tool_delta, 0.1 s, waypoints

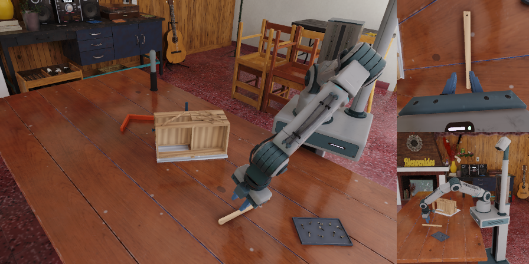R 152 619 622, -20 94 28, 54 34 -77, 30. Base. Camera 679, 2 52 85, 100 -4 0

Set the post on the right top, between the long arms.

R500501502500500500493 B500500500
